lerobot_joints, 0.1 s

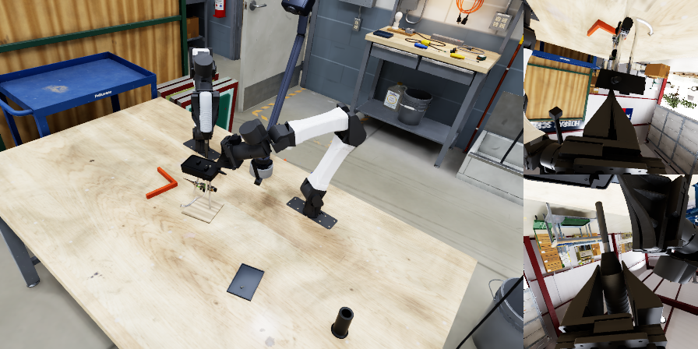R joints 48 -11 90 33 89 0, 330 7 339, 61 71 -37, -76 65 0, 36. L joints 32 -22 124 17 56 -17, 307 42 210, 30 -86 -40, 94 34 -1, 0. Camera 1019 725 921, -65 -46 -60, -63 77 9
{"right_j1.pos": 48.3, "right_j2.pos": -11.2, "right_j3.pos": 90.2, "right_j4.pos": 32.6, "right_j5.pos": 89.1, "right_j6.pos": -0.3, "right_grip.pos": 47, "left_j1.pos": 32.4, "left_j2.pos": -22.0, "left_j3.pos": 124.5, "left_j4.pos": 16.8, "left_j5.pos": 55.6, "left_j6.pos": -17.2, "left_grip.pos": 0}

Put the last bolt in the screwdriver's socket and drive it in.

{"right_j1.pos": 48.4, "right_j2.pos": -9.7, "right_j3.pos": 87.7, "right_j4.pos": 36.5, "right_j5.pos": 89.4, "right_j6.pos": -0.2, "right_grip.pos": 34, "left_j1.pos": 32.4, "left_j2.pos": -21.9, "left_j3.pos": 124.6, "left_j4.pos": 16.4, "left_j5.pos": 55.6, "left_j6.pos": -17.0, "left_grip.pos": 0}
